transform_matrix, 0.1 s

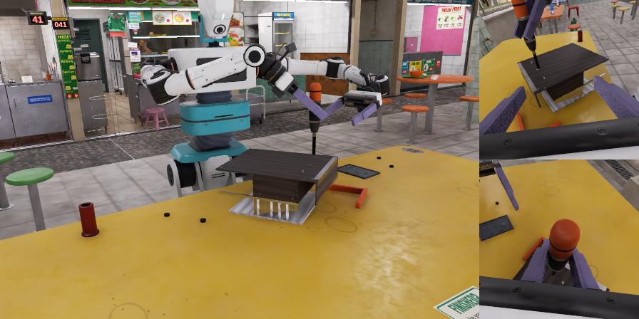R 610 117 292, 32 66 -68, 90 -44 0, 34. L 486 286 238, 20 -91 -36, -98 -21 0, 128. Base. Camera 1543 -577 500, -87 40 -29, 42 91 -4
right matrix: 0.300 0.897 0.324 0.610 0.608 -0.442 0.660 0.117 0.735 -0.001 -0.678 0.292; gripper: 0.034
left matrix: 0.077 -0.978 0.195 0.486 -0.351 -0.210 -0.913 0.286 0.933 0.002 -0.359 0.238; gripper: 0.128
base: 0.000 0.000 0.000

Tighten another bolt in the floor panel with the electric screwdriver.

right matrix: 0.311 0.889 0.336 0.597 0.602 -0.457 0.654 0.135 0.735 -0.001 -0.678 0.295; gripper: 0.000
left matrix: 0.077 -0.978 0.195 0.486 -0.351 -0.210 -0.913 0.286 0.933 0.001 -0.359 0.238
